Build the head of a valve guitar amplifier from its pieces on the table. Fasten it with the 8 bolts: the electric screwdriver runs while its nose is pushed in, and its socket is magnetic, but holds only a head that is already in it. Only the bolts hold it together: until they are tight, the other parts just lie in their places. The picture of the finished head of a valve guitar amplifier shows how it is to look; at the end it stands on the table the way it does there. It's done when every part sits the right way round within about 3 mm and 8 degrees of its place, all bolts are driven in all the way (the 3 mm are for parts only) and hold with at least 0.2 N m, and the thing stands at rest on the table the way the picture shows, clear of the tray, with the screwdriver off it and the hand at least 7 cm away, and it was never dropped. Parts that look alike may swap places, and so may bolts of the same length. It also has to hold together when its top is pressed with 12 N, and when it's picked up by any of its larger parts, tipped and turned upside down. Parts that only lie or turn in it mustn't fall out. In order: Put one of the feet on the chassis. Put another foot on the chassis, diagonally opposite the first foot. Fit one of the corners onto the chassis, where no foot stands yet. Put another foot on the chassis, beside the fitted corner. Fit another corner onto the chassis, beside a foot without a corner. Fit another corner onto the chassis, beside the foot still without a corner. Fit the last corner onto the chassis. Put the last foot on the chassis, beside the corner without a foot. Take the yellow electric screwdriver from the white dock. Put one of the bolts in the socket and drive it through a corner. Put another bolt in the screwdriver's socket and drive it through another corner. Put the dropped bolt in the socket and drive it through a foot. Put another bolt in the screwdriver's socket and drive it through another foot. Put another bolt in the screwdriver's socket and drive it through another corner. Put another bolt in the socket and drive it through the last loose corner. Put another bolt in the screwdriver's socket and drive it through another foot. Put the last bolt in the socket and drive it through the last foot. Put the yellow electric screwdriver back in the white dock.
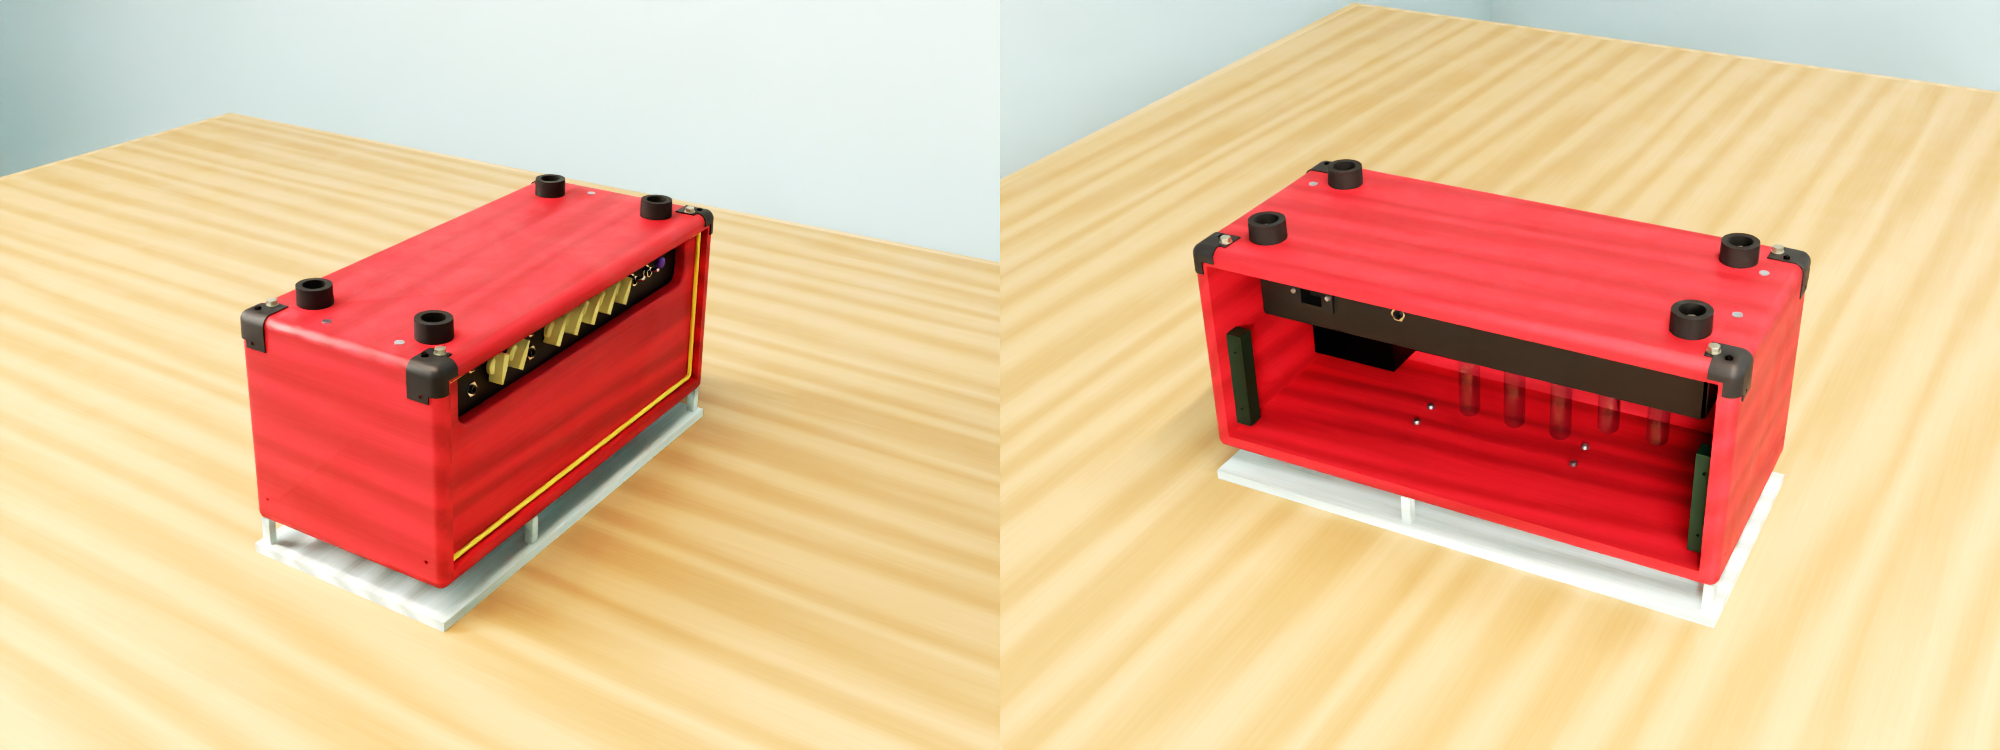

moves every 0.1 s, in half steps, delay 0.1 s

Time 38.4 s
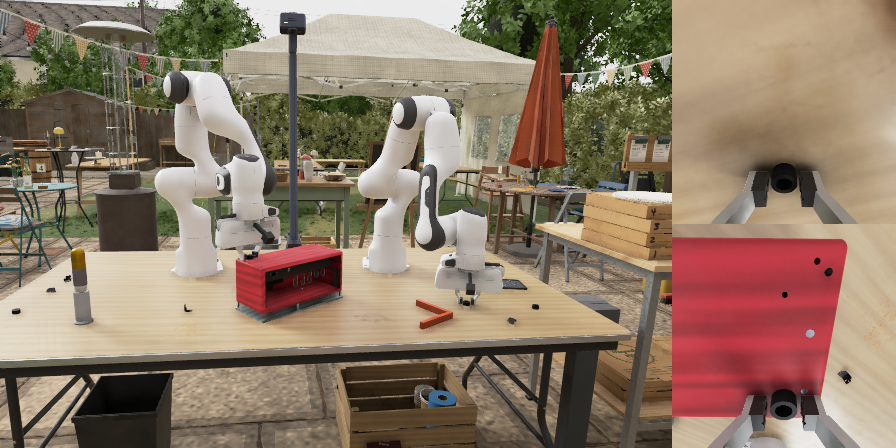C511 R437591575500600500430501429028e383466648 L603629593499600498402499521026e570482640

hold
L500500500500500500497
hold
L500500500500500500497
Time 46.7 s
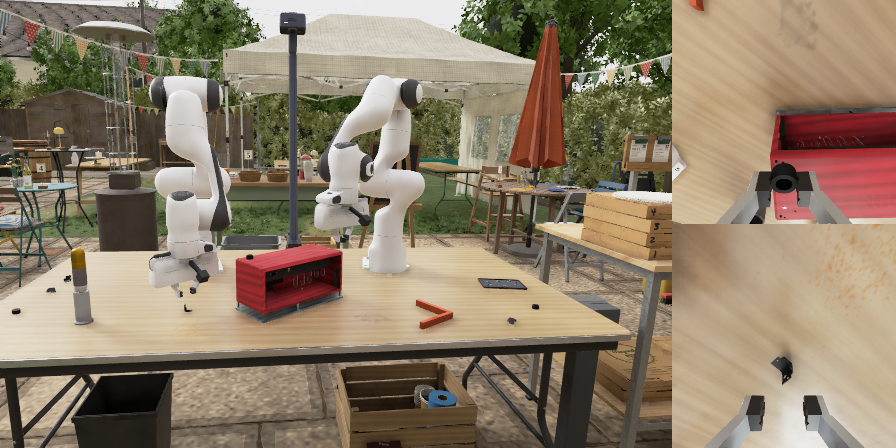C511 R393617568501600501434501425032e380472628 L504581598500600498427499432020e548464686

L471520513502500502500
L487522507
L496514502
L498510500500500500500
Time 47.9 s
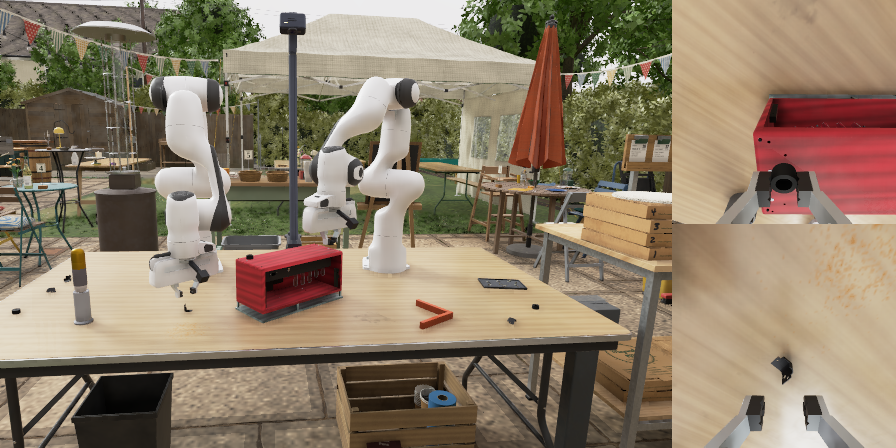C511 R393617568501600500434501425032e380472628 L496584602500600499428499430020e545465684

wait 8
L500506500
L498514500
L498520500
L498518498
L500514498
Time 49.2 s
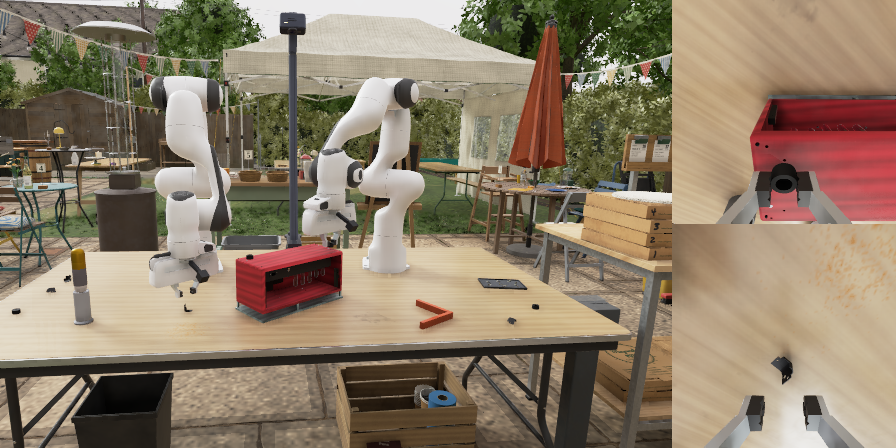C511 R393617568501600501434501425032e380472628 L496587602500600499428499430020e544465682

L500510498
L500508500
L500506500
L500504502
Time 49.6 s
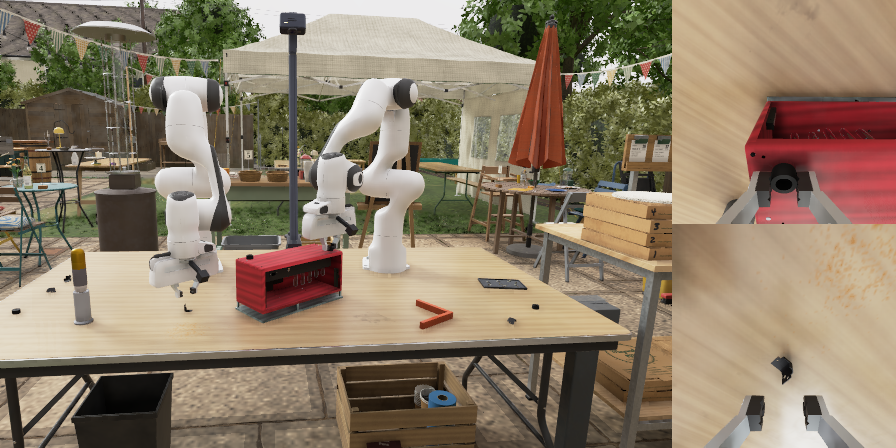C511 R393617568501600500434501425032e380472628 L496589601500600499428499430020e543465679

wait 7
L500502500500500500508
hold
hold
hold
hold
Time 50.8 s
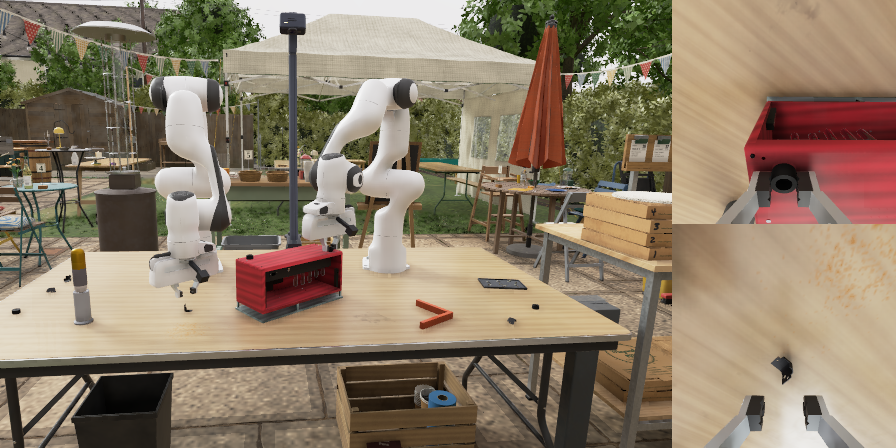C511 R393617568501600500434501425032e380472628 L496590602500600499428499430020e543465679

hold
hold
L500500500
hold
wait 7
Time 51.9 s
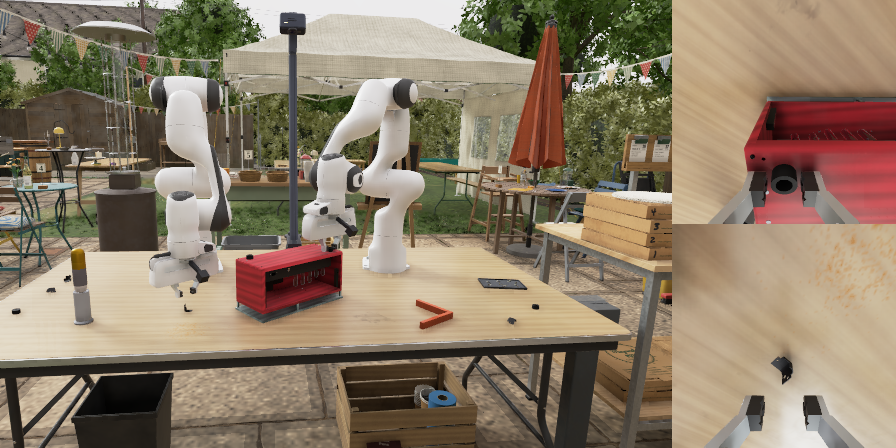C511 R393617568501600500434501425032e380472628 L496590602500600499428499430028e543465679

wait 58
R500500500500500500497
R498502500500506500500
R498502502500514500497
R496500504500524500500
R496500504500536500497
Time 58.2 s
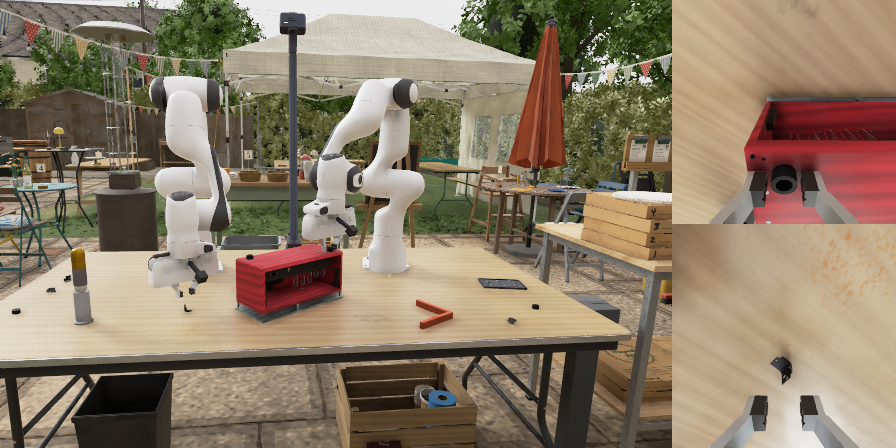C511 R392618568501600501430501429027e380472628 L496590602500600499428499430028e543465679

R496502502500548500500
R496504502500556502497
R498502504500556502500
R498502504500550500497
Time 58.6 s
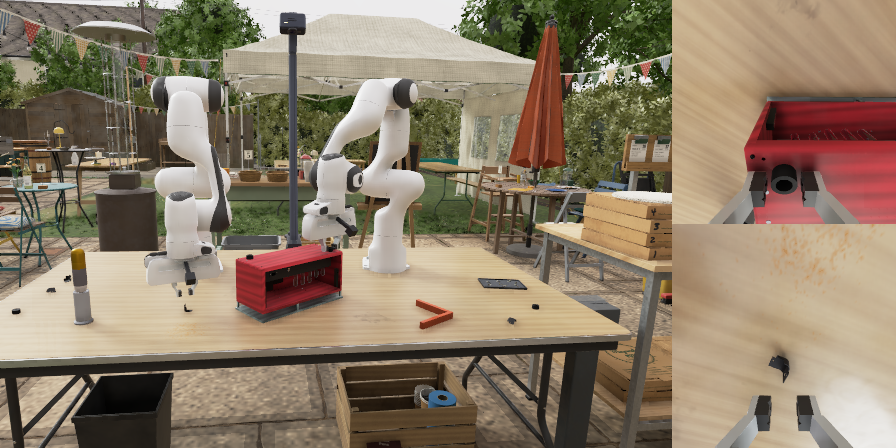C511 R392618569500600500410500456021e381472628 L496590602500600499428499430028e543465679

R498502504500540500500
R496504504500532500497
R498506504500520500500
R500508502500508500497
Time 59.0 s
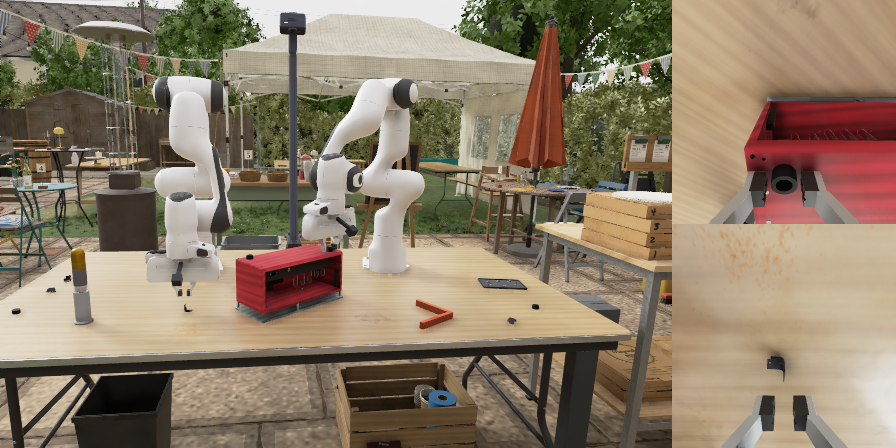C511 R391618569500600500401500488015e383473628 L496590602500600499428499430028e543465679

R502508502
R500506500
R500504500
hold
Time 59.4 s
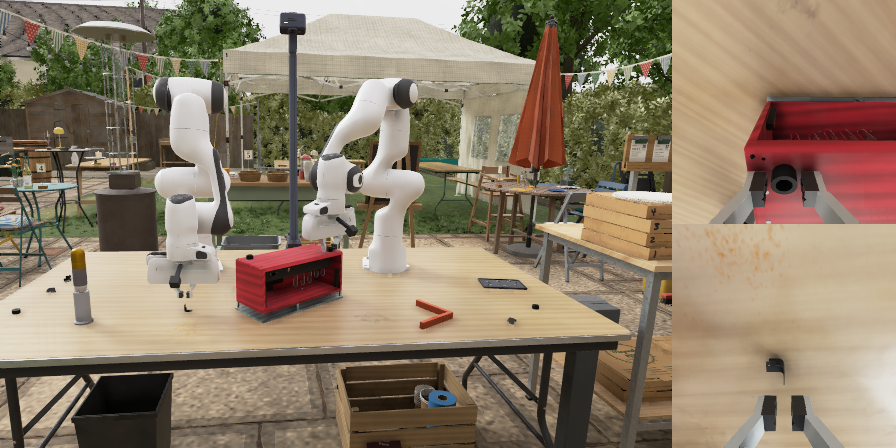C511 R391620570500600500400500491012e383473627 L496590602500600499428499430028e543465679

hold
R500500500500500500503
R500500500500500500503
R500500500500500500497
hold
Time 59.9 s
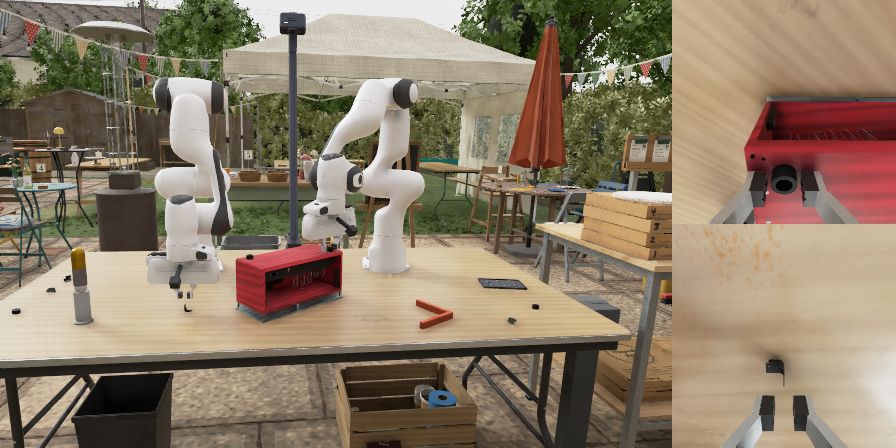C511 R391620570500600500400500491015e383474626 L496590602500600499428499430028e543465679

hold
hold
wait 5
R500506500
R500514502
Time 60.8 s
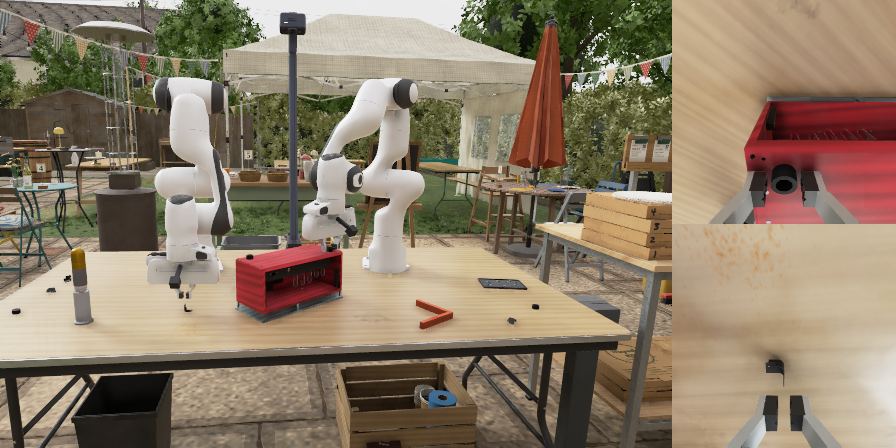C511 R391620570500600500400500491010e383474626 L496590602500600499428499430028e543465679

R500520502
R500522500
R500518498
R500512498
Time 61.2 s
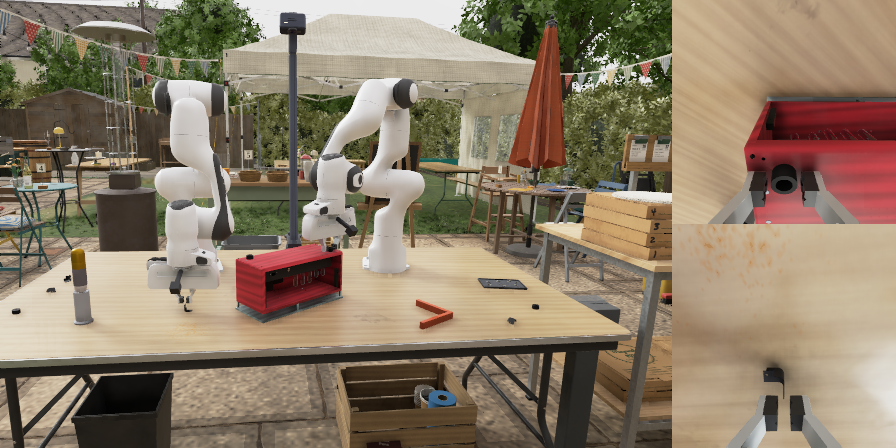C511 R391625570500600500400500491010e384476622 L496590602500600499428499430028e543465679

R502506498
hold
hold
R498500500500500500490
hold
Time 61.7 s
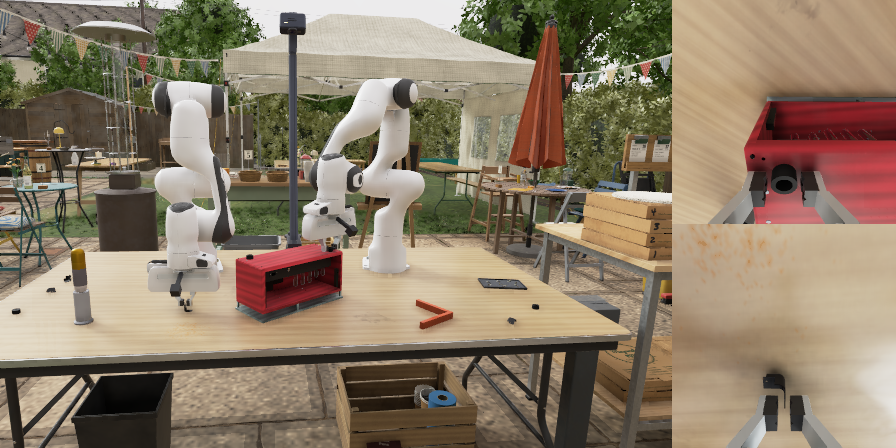C511 R391626570500600500400500491010e385477620 L496590602500600499428499430028e543465679

R500500500
hold
hold
hold
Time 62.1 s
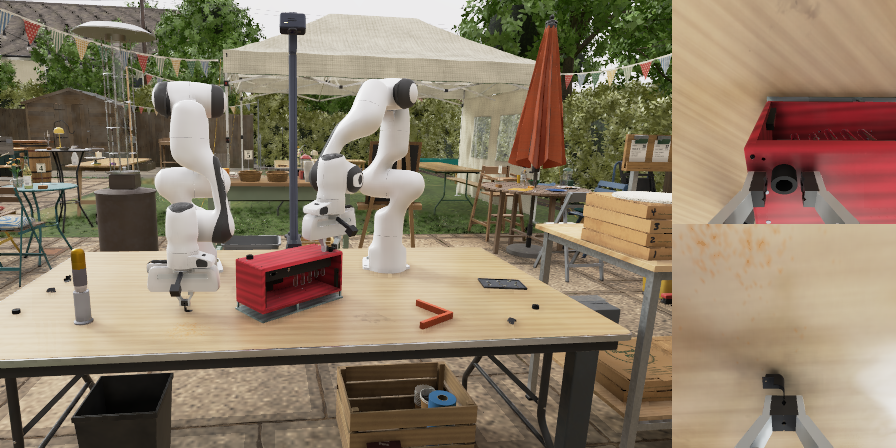C511 R391626570500600500400500491001e385477620 L496590602500600499428499430028e543465679

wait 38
R500490500
R500478500 L500498500
R504458498500498498500 L500488500
R510440501500492496500 L498476500500500500503
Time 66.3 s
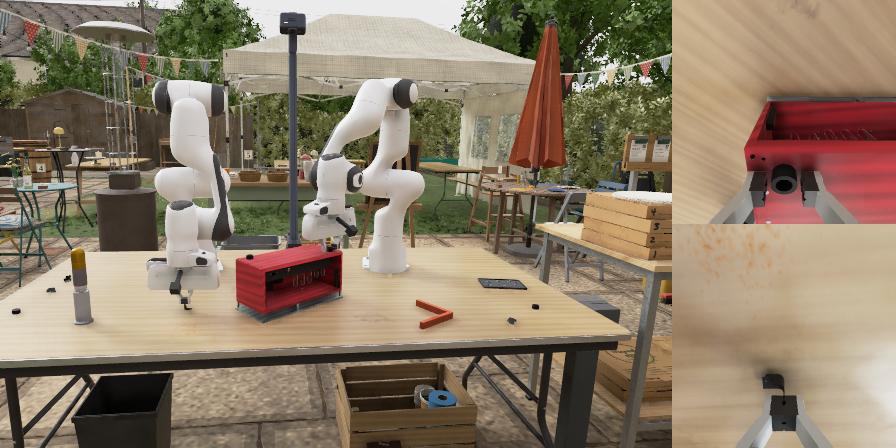C511 R391623570500600500400500491001e384476623 L496590602500600499428499430028e543465679

R526428504501478488500 L490458495504508502500
R541426510502462480500 L485446489507520507500
R549430511500450474500 L480448480511536511500
R547436511499444470500 L478460476517548516500
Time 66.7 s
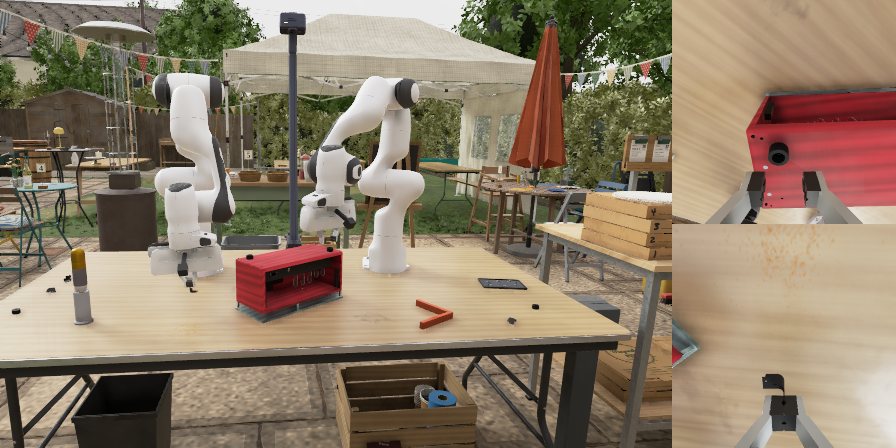C511 R396609571509600501403509475001e379468638 L494582601498600501424499435031e545465683

R545446510497444470500 L478470476518556520500
R547450513493446469500 L478474478518556524500
R547452513491448469500 L476474480515556528500
R549452511487448467500 L476474478513556529500
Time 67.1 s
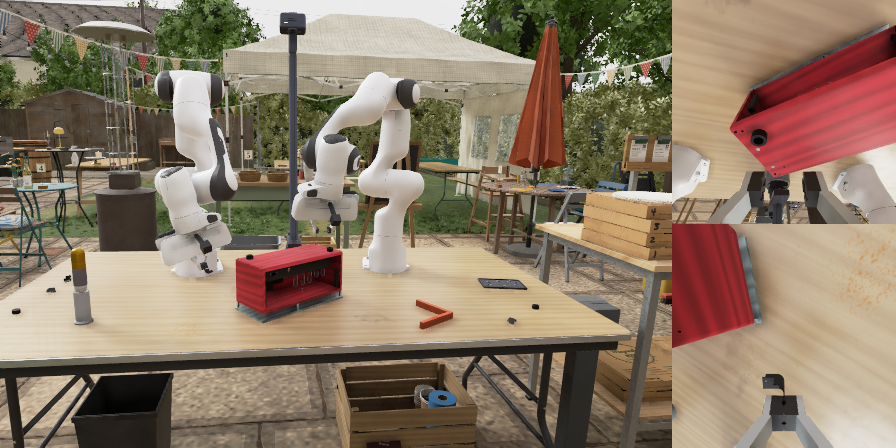C511 R406597574529596505426526439001e376465650 L489575596487598516405492470031e544465678

R547452511485448466500 L476474476513554531500
R543450510483450466500 L476476476511552533500
R543448510479452466500e476498524 L474476477509550535500
R545448510475454463500 L474478479509550537500
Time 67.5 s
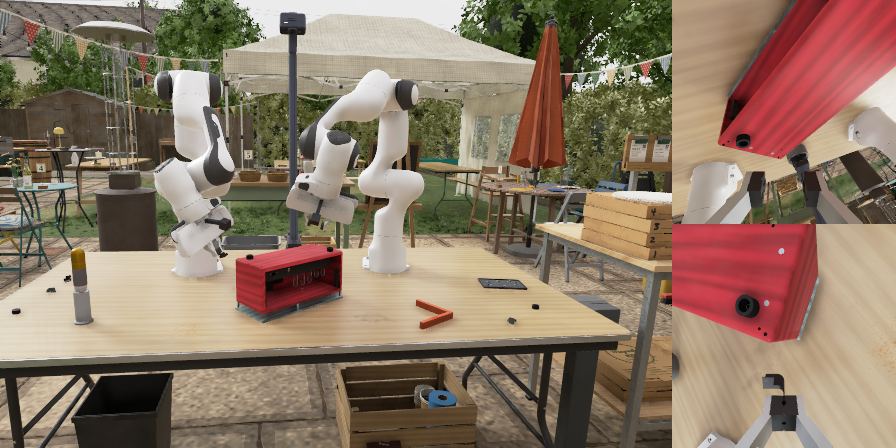C511 R416587576548587510462531413001e373464657 L483569591475591533405471509031e542467670

R545450508473456463500 L476478478506550541500
R545450508471458463500 L478476476504548543500
R545448508469458463500 L478474478504544545500
R545444508467460463500 L478474480504542545500
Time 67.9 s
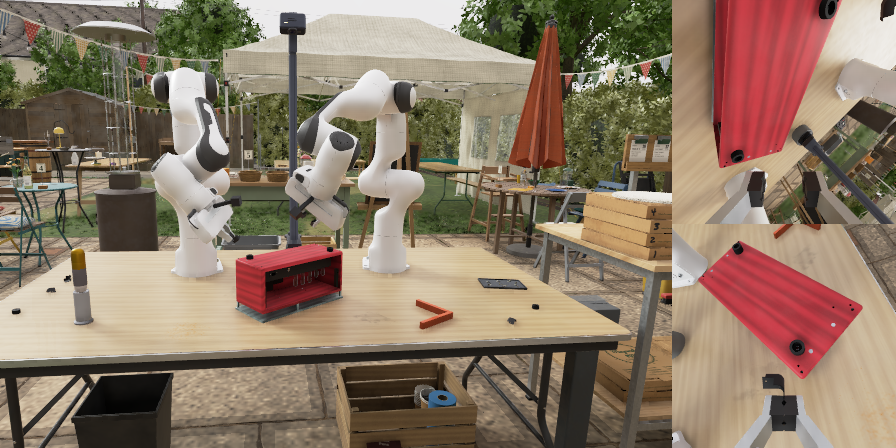C511 R425576578566574513500517401001e368464662 L478564586465581547427445541031e538469661

R547444511465464463500 L478474480502542546500
R547446511463468462500 L476476478499540550500e482524456
R555450513465472465500 L474480477497538552500
R561450514469476469500 L470480479497536552500
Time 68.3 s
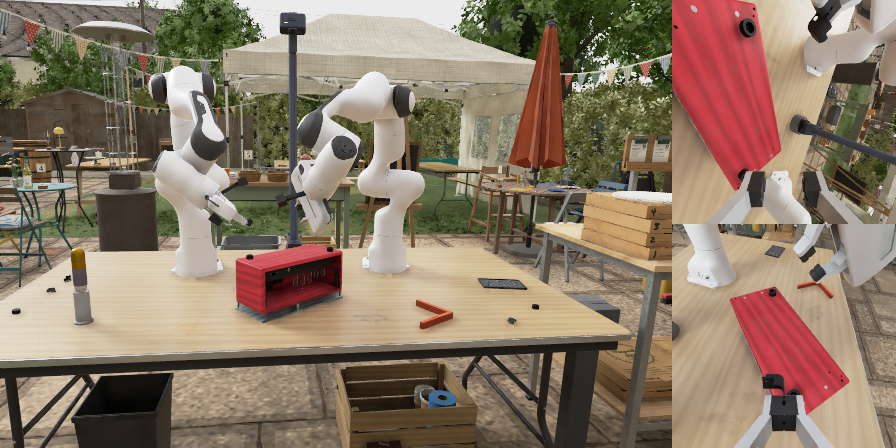C511 R435564580580558516528486405001e365465664 L473558582456567560467426558031e535474652

R559464514480484478500 L468478479497530550500
R549482509489492487500 L468480479497526548500
R533496507 L464484482498520540500
R520502504498500498500 L461490492499514528500
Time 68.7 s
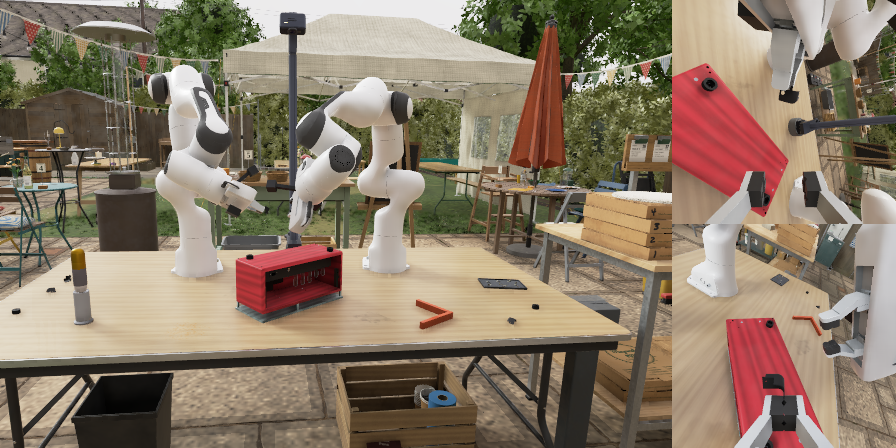C511 R448557583586547517536465413001e365465664 L466553577450551570512424564031e533480642

R510504503500500498500 L468496501498506516500
R506504503 L483504506499502506500
L493504507
L495502506
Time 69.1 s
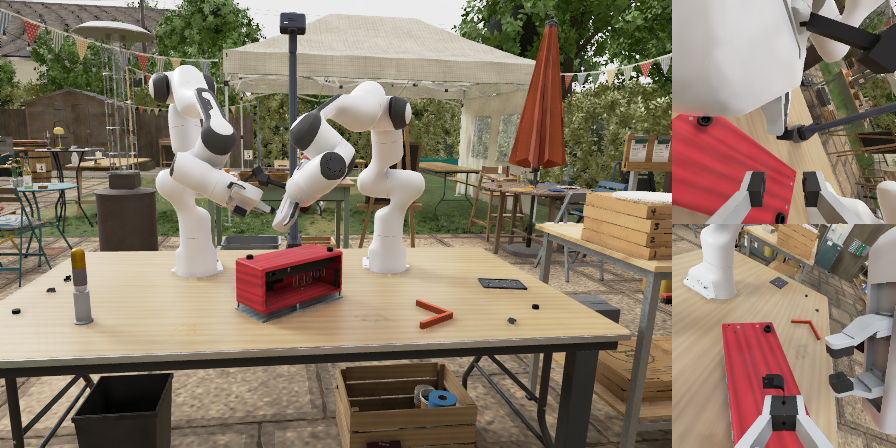C511 R451557584587546517536464414001e366465663 L460552577449545573527427563031e531483639

hold
hold
hold
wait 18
L498502504
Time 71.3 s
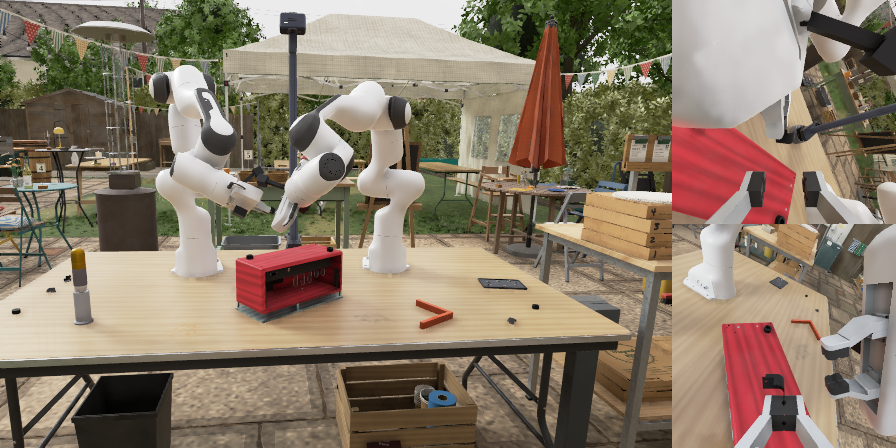C511 R451557584587546517536465414001e366465663 L459552577449545573527427563031e531483639

L493506509
L488510517500500498500
L484514523
L482514524502498498500
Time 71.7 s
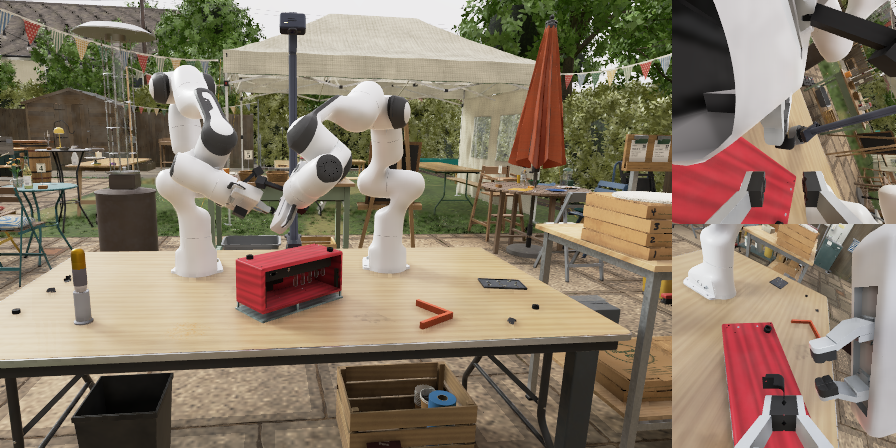C511 R451557584587546517536465414001e366465663 L458554580449545573526427563031e531482640

L482514524
L484512519500500498500
L489508513
L493504507
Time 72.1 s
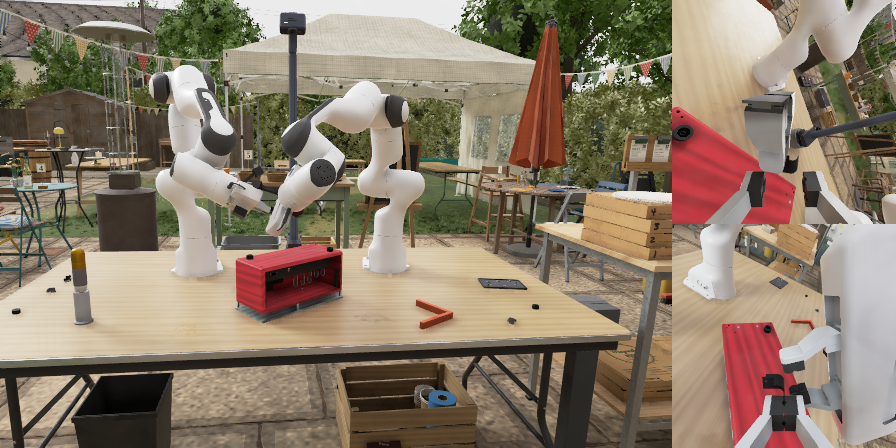C511 R451557584587546517536465414001e366465663 L454557585449545574525426562031e530481642

L498502504
hold
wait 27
L500500502
L500502504
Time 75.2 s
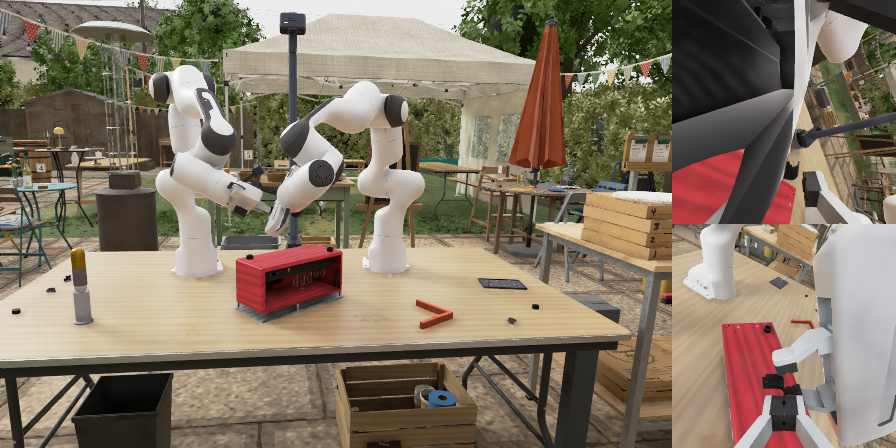C511 R451557584587546517536465414001e366465663 L453557585449545573525426562031e530481642

L500502504
L500500504
hold
hold
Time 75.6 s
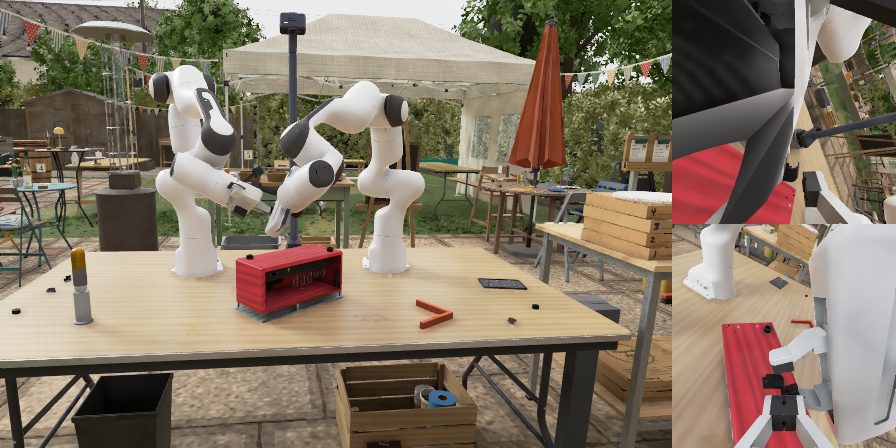C511 R451557584587546517536465414001e366465663 L453557586449545573525426562031e530481643

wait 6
L500500500500500500497
L500500500500500500496
L500500500500500500497
hold
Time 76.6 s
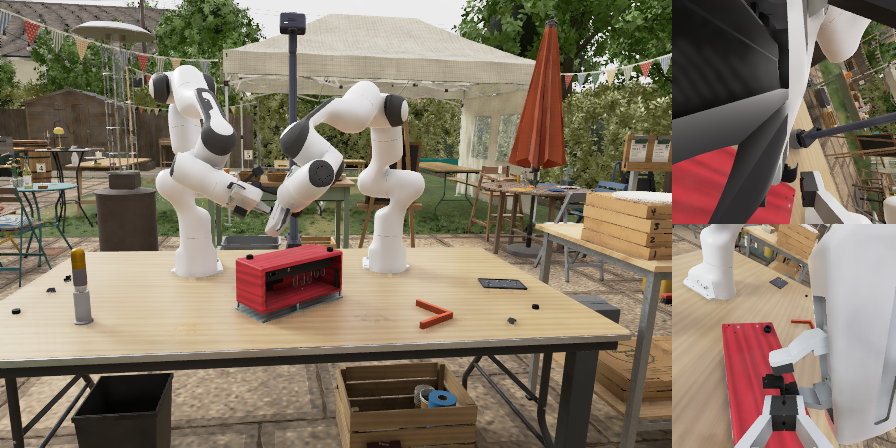C511 R451557584587546517536465414001e366465663 L453557586449545573525426562027e530481643

L500500500500500500497
hold
L500500500500500500497
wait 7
R500500500500500500514
R500500500500500500509
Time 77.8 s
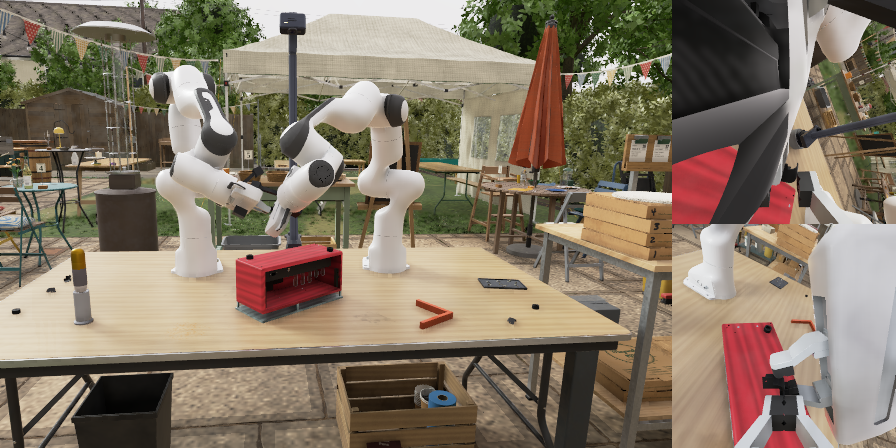C511 R451557584587546517536465414001e366465663 L453557586449545574525426562022e530481643

hold
hold
hold
hold
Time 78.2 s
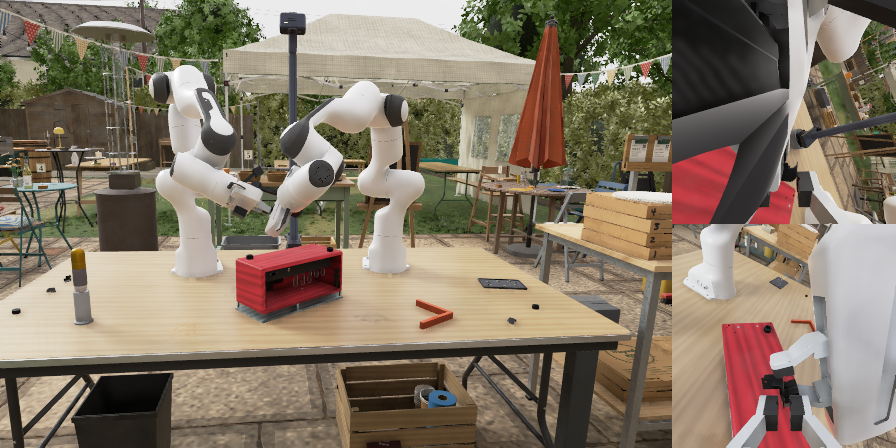C511 R451557584587546517536465414009e366465663 L453557586449545573525426562021e530481643

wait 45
L500500498
R490494497 L507494491
R478488494500500500523 L517492488498500498500
R463478490 L532496503493496491500
R447468487 L542504528488492483500
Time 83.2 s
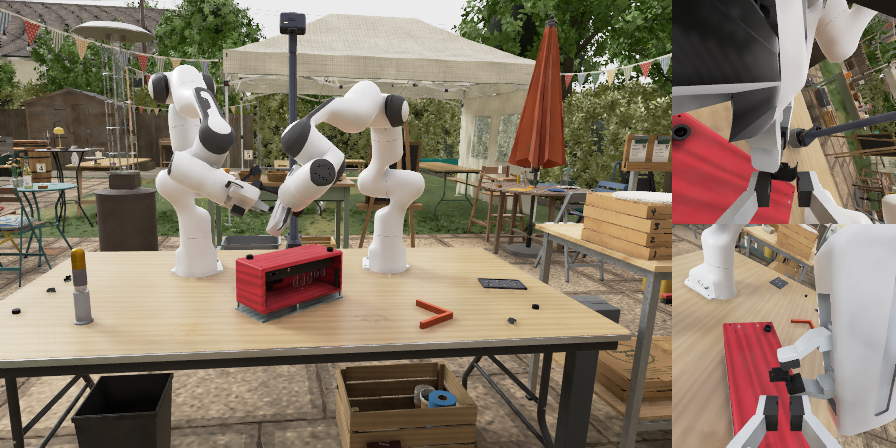C511 R448556583587546517536465414012e365465664 L455556585449546573524426563021e530481642

R429458481498500502500 L544508546479486470500
R418454478498498504500 L539514558472482457500
R409460469496498504500 L532516561466478453500
R403472463495496506500 L530522561462476452500
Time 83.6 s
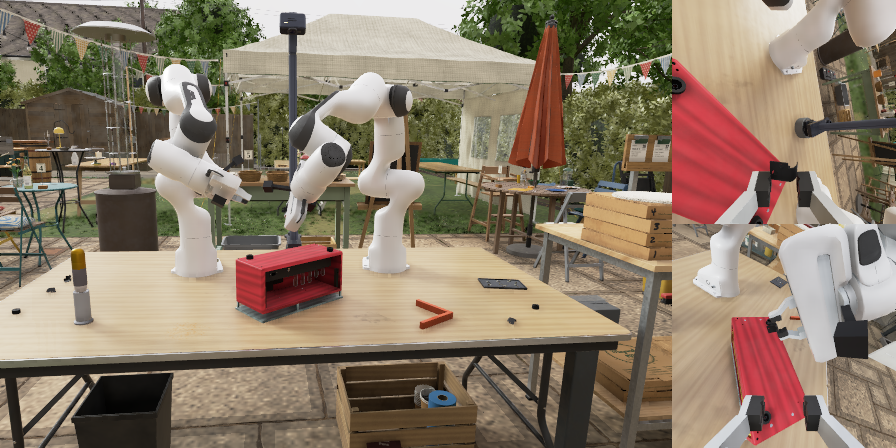C511 R434548580587547517536464414032e359466671 L464558593454565561503433574021e536471658

R404484459493496507500 L530524563460474456500
R404492457491496511500 L532524565460472458500
R404502457491494513500 L534524566460470460500
R404506457489494513500 L534526566457470462500
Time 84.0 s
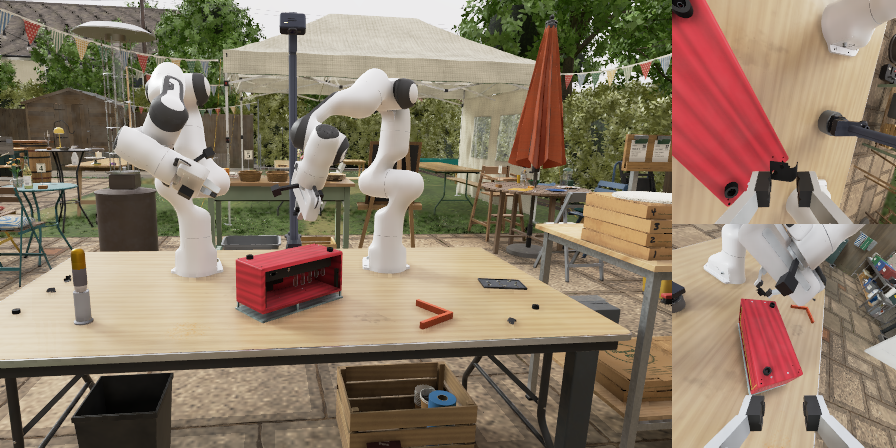C511 R414544571583553516540462417032e358466671 L471564607471590532468459585021e544465681

R405508459489494515500 L530528563457468466500
R407504459487492515500 L529528559457468468500
R404502457486492517500 L529532559458472472500
R402500454488492517500 L527538555464478478500
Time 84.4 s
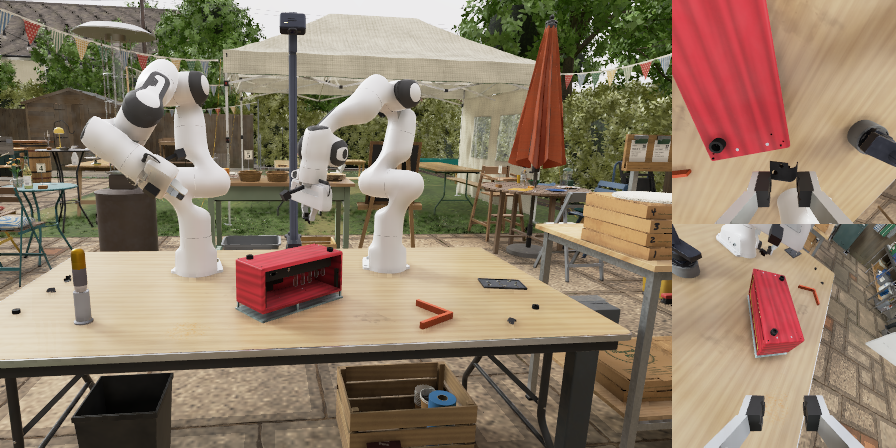C511 R393545562577562515549459423032e360465665 L478569620492600497441497581021e551466702

R402498454488492517500 L522542538475486488500
R404498457488492517500 L516540522489494493500
R401502462488490517500 L509528507496498498500
R398506470488490517500 L504518500
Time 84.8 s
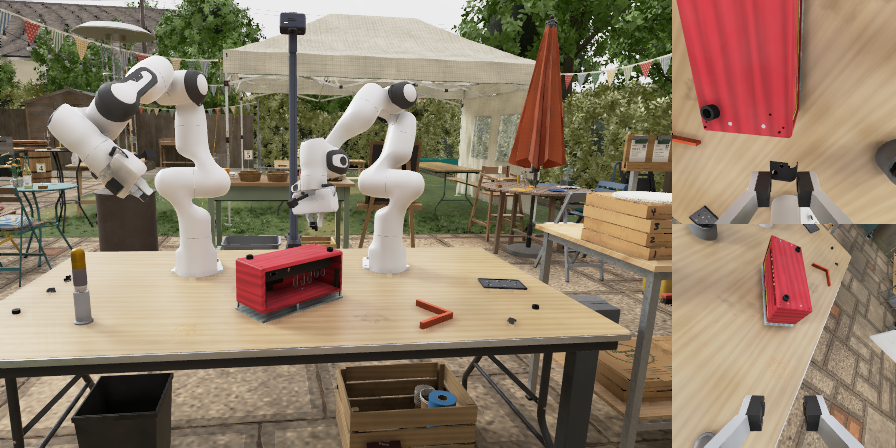C511 R372544553568572513558458430032e362465657 L482578628505597478432519571021e550468712

R398504478489490515500 L500510498
R401500487489490515500 L500506498
R400502498490490517500
R399504508490490517500
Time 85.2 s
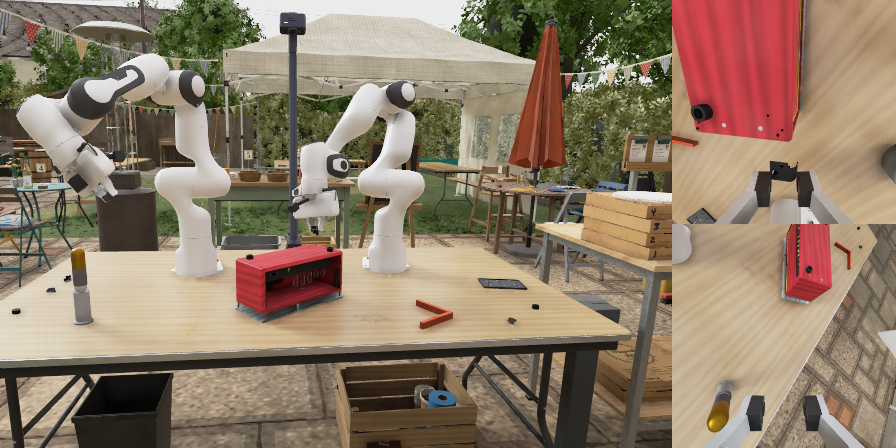C511 R350545548558580511568460439032e362466649 L483581628505597478432520571021e549468710

R398504514490490517500
R398504516490490517500
R396502516490490517500
R396500518492490517500
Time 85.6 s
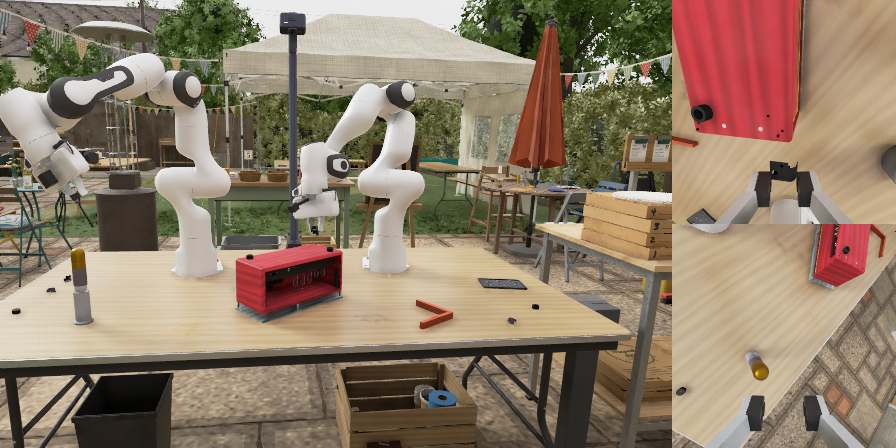C511 R328545551547588509577464447032e361467647 L483581628505597478432520571021e549468710

R394500516492490517500
R394504516492488517500
R398516514492488517500
R408530513492490517500
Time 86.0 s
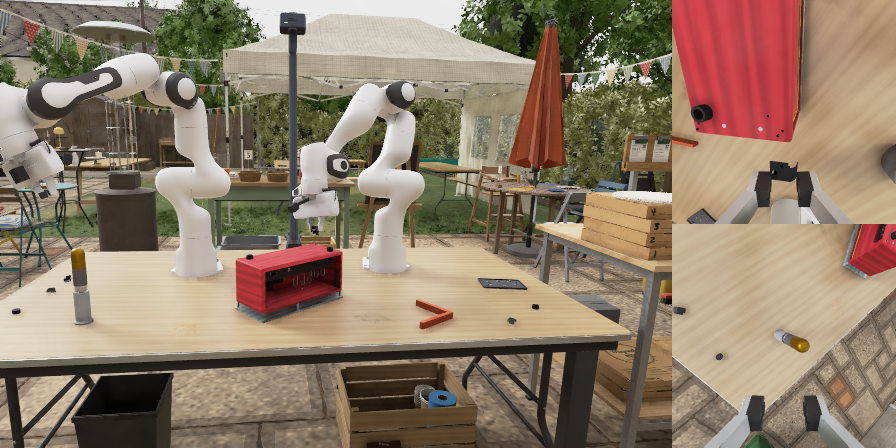C511 R305545555535593506585471456032e360468643 L483580628505597478432520571021e549468710

R427546511494492516500
R443554507494492516500
R456562502497492514500e488508481
R466562501497492514500e474506496
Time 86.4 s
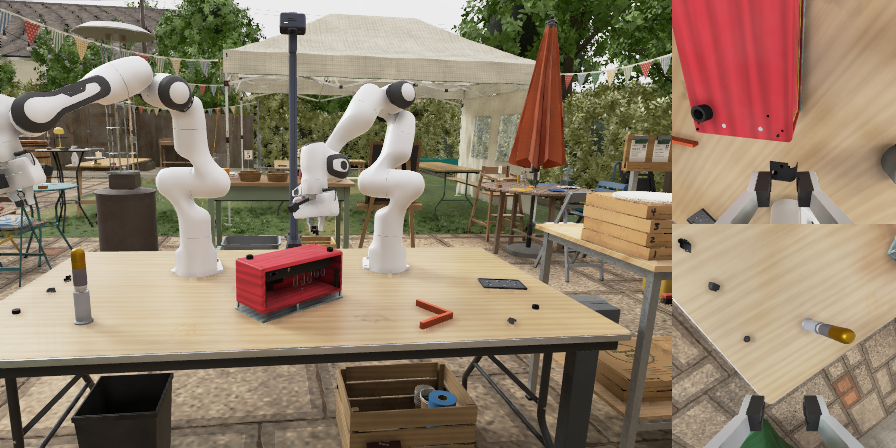C511 R289554557524597504591479464032e358470637 L483581628505597478432520571021e549468710

R476562500495492512500e469504505
R480564498495492512500e469504509
R482580500495492514500e465508505
R484596500493490515500e462512496
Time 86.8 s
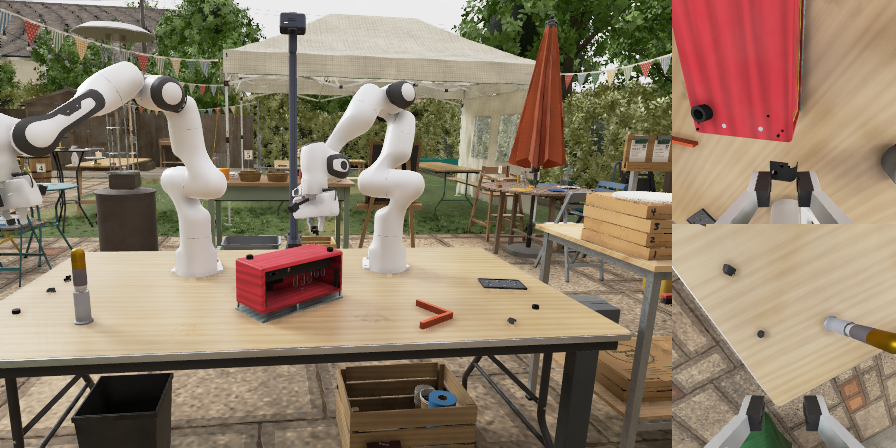C511 R282567557516599504594486470032e352471636 L483581628505597478432520571021e549468710

R484610500494490516500e459520486
R484612498495492514500
R486610499495494510500
R486602499497494510500
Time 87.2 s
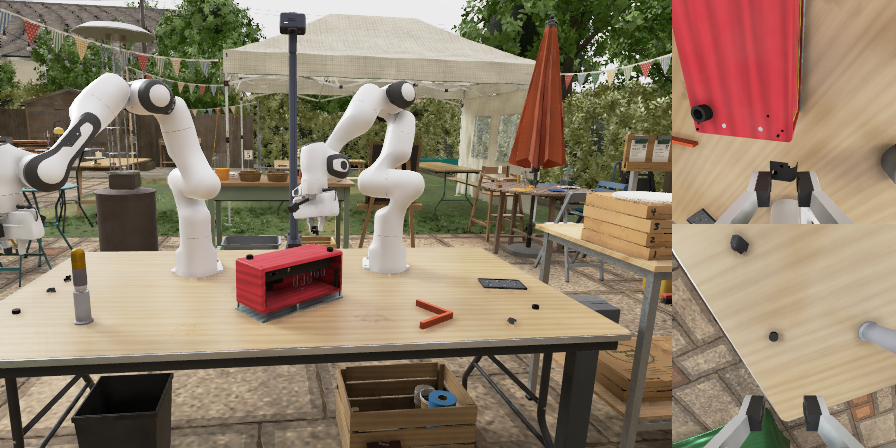C511 R278589557505600501597495477032e343476632 L483581628505597478432520571021e549468710

R490596499497496508500e450538475
R496584498e447538487
R498566498498500502500e454532494
R500548496498498502500
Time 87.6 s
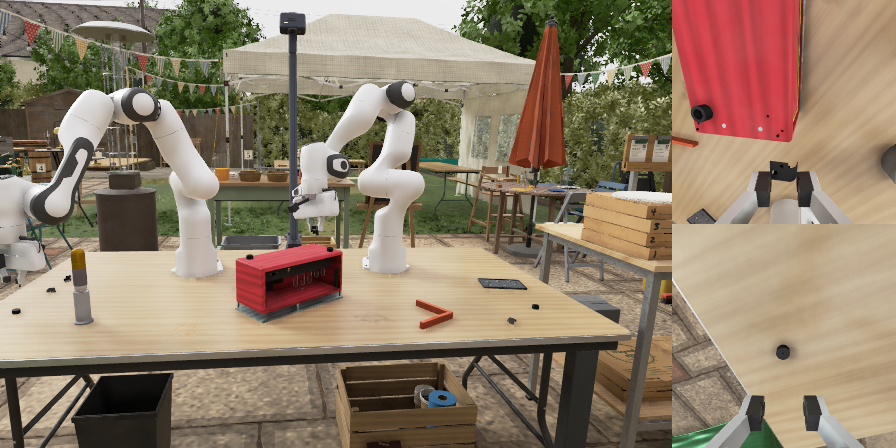C511 R275609557500600500598500480032e333484627 L483581628505597478432520571021e549468710

R500530498e476516500
R502518498
R500508498e487506507
hold
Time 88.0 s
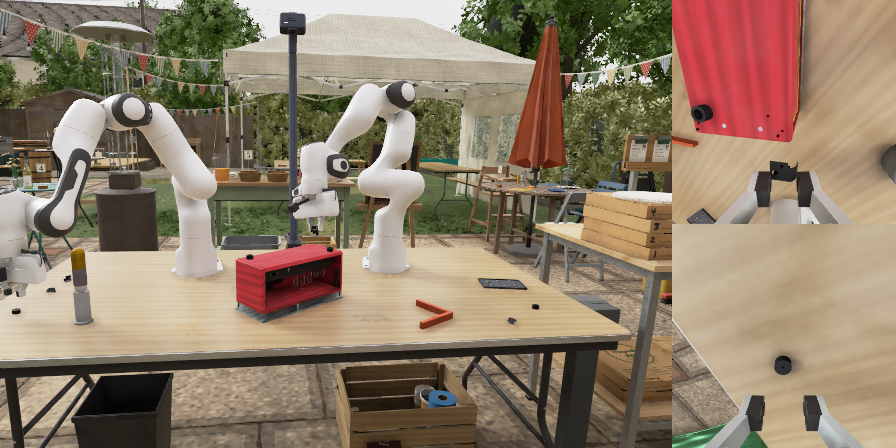C511 R275617557499600500598501481032e328488626 L483581628505597478432520571021e549468710

R498502502
hold
hold
hold
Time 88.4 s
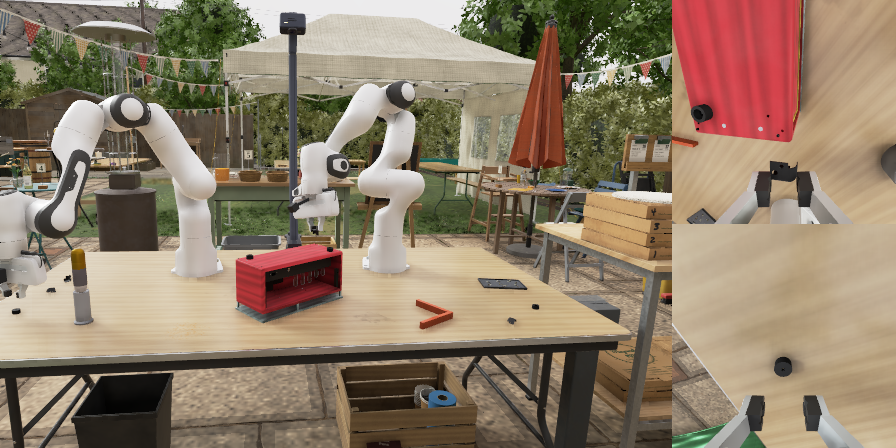C511 R275617557499600499598500481032e327488627 L483581628505597478432520571021e549468710

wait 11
L500506500
L500516498502498500500
L502522498
L502524498504498502500
L502524496504498502500
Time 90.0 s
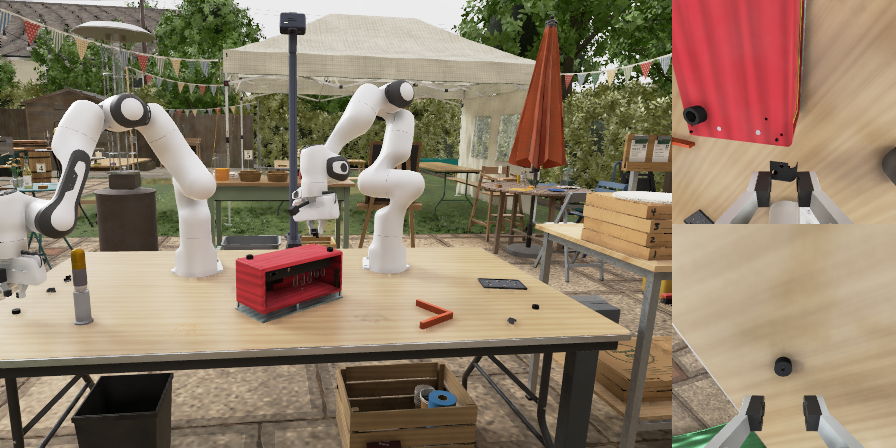C511 R275617557499600499598500481032e327488627 L483583628505598479432519570021e547467708

L505524494
L503520494502498500500
L500516496
L501512494
